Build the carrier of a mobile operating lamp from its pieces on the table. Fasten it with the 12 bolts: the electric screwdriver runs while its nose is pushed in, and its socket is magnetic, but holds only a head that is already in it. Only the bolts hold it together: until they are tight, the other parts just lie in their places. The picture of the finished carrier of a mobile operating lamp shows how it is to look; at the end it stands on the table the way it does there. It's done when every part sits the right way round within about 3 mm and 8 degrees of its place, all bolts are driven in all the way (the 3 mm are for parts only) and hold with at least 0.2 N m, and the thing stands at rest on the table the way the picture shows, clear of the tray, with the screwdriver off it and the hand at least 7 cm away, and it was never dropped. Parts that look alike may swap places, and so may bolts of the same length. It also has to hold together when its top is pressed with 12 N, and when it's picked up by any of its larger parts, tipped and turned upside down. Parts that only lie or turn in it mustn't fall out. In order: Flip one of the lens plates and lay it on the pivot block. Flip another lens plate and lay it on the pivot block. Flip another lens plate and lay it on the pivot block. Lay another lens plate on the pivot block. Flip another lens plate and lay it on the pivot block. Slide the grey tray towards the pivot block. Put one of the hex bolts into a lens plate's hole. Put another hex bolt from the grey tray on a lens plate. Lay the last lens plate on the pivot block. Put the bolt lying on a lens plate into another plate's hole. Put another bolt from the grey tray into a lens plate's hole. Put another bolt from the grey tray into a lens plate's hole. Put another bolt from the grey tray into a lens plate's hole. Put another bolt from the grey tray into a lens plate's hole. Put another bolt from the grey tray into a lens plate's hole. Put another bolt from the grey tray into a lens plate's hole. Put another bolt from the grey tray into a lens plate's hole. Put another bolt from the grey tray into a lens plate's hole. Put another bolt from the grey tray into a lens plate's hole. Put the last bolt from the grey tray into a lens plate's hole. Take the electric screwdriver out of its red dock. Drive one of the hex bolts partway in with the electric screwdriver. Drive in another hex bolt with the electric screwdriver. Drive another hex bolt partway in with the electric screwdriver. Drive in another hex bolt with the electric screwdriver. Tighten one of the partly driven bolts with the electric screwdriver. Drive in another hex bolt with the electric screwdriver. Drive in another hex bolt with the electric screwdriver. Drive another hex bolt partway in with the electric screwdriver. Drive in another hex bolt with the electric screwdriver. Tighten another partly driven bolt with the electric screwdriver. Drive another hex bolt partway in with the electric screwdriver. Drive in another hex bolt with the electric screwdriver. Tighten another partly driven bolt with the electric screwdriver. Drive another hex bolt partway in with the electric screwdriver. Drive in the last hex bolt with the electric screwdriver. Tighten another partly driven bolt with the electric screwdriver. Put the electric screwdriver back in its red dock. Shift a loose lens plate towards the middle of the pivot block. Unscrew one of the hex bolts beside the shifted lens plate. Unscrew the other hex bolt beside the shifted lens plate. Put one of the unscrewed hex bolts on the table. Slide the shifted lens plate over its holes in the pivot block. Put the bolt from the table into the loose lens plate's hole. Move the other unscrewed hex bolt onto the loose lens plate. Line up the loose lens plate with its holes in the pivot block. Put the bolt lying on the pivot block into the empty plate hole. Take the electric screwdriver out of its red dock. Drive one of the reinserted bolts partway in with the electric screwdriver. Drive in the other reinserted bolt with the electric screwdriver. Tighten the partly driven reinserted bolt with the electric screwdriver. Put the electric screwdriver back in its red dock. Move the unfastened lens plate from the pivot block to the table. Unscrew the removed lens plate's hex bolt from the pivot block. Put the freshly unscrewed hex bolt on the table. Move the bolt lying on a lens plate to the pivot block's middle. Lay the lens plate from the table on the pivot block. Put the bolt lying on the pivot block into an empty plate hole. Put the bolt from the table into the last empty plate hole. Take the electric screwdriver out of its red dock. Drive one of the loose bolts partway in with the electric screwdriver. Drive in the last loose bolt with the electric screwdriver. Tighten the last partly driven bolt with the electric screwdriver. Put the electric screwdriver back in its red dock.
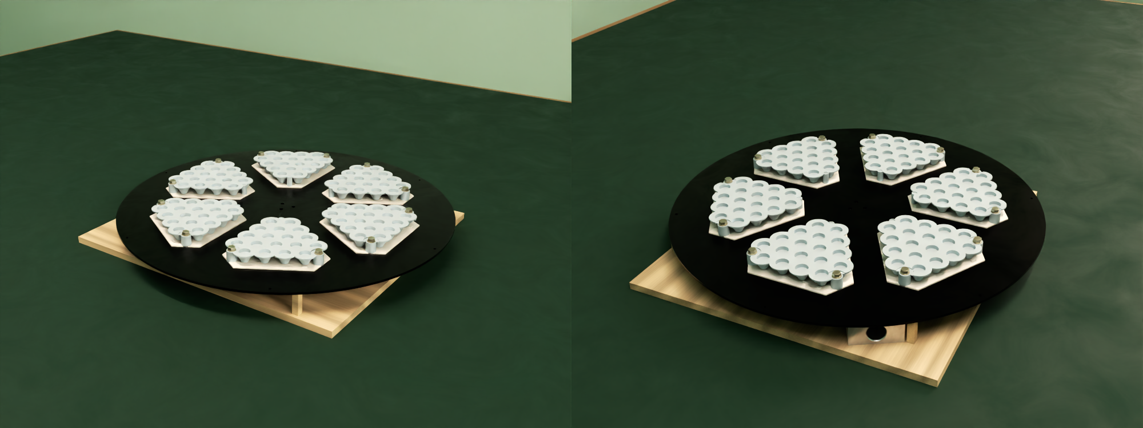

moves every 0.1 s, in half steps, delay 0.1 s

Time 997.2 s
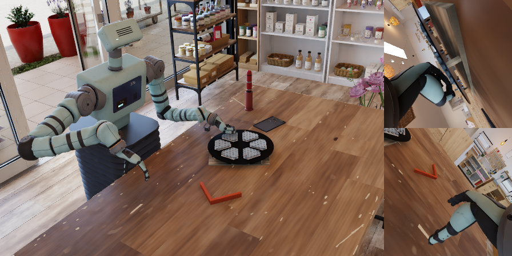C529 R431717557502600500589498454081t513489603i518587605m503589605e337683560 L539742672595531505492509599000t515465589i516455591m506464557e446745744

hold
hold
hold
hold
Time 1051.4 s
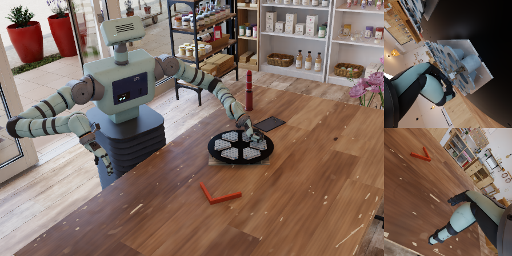C529 R397717572502600499571498429081t513489603i518587605m503589605e308683605 L569743648590541482525487596000t515466590i516455591m506463557e518712750

hold
hold
hold
hold
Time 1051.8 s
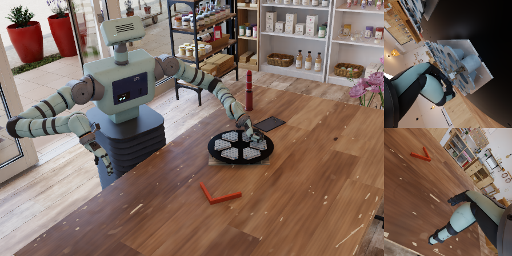C529 R397717572502600499571498429081t513489603i518587605m503589605e308683605 L569743648590541482525487596000t515466590i516455591m506463557e518712750

hold
hold
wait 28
Lt500499500i500501500
Lt500501500i500499500
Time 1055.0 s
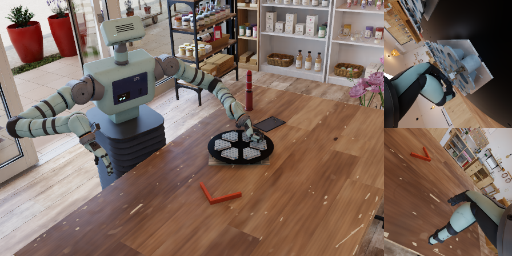C529 R397717572502600499571498429081t513489603i518587605m503589605e308683605 L569743648590541482525487596000t515466590i516455591m506463557e518712750

hold
Lt500502500i500498500
Lt500502500i500498500m500500502
Lm500500504
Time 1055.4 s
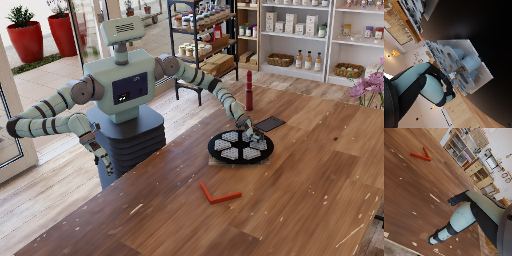C529 R397717572502600499571498429081t513489603i518587605m503589605e308683605 L569743648590541482525487596000t515467590i516454591m506463557e518712750

L499498504t500501500
L496498504m499500503
hold
Lt500501500i499499500
